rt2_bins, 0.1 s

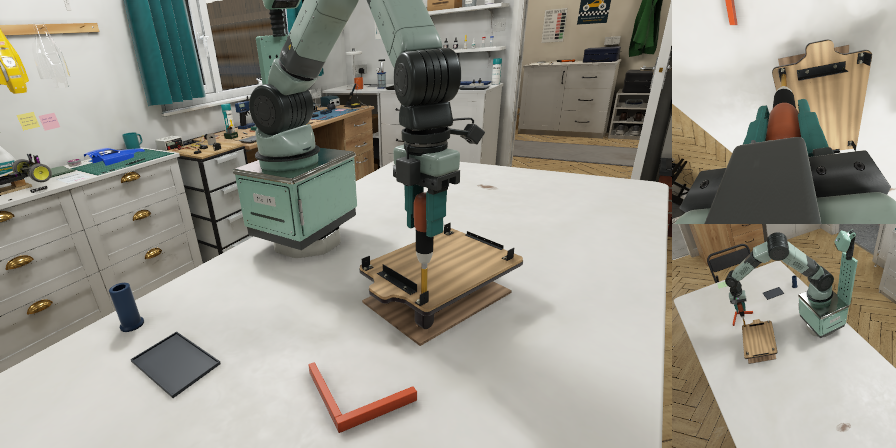R 458 -208 236, 0 0 -100, -94 34 0, 34. Camera 717 -763 517, -57 71 -41, 80 59 -8

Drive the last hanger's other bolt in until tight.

0 128 128 128 128 128 128 190
